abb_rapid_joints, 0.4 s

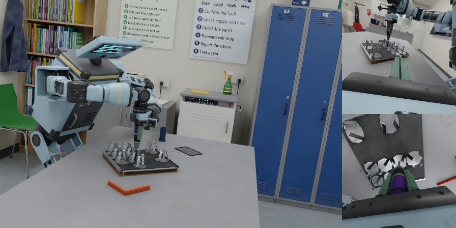R joints 122 33 -93 94 -88 89 6, 540 -154 160, 1 0 -100, 81 -59 1, 33. L joints 62 81 -79 122 13 40 -145, 351 201 122, 25 -97 1, -97 -25 0, 2. Torso joints 387. Base. Camera 1483 -1687 649, -44 88 -20, 88 47 11
T_ROB_R: MoveAbsJ [121.5,32.9,-92.7,93.7,-87.5,88.8,6.5], vmax, fine, tool0;
T_ROB_R: g_MoveTo 33.0;
T_ROB_L: MoveAbsJ [62.3,81.4,-78.6,121.8,13.4,39.9,-144.8], vmax, fine, tool0;
T_ROB_L: g_MoveTo 1.6;
Set_torso [386.8];
Set_base [0.0,0.0,0.0];

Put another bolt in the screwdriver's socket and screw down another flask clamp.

T_ROB_R: MoveAbsJ [121.3,32.8,-92.8,93.5,-87.6,88.8,6.4], vmax, fine, tool0;
T_ROB_R: g_MoveTo 0.0;
T_ROB_L: MoveAbsJ [62.5,80.6,-78.4,122.1,13.3,38.8,-144.6], vmax, fine, tool0;
T_ROB_L: g_MoveTo 0.1;
